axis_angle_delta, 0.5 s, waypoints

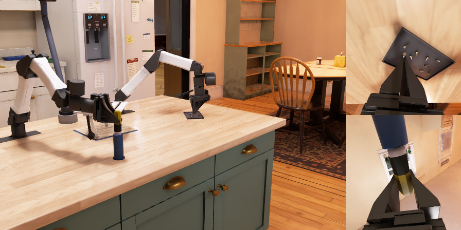R 634 -152 157, 82 57 -10, -57 82 0, 28. L 442 529 33, 4 9 -100, -94 33 -1, 1. Camera 1772 -1031 548, -67 70 -25, 72 69 0

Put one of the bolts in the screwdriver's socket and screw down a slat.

right position: 0.0 0.3 5.5; rotation: -0.30 0.89 0.35 0.4; gripper: 1.8
left position: -4.0 -7.9 3.0; rotation: -0.97 0.12 0.20 15.5; gripper: 0.0
